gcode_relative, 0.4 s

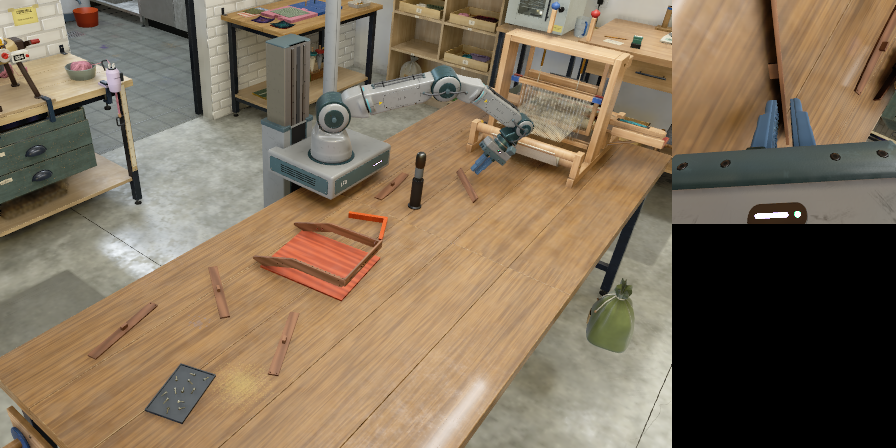R 438 393 821, -43 -42 -80, -57 -56 60, 13. Base. Camera 1228 -1495 1863, -50 66 -55, 78 63 4

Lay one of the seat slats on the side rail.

G91 G1 X-5.1 Y-6.0 Z-11.9
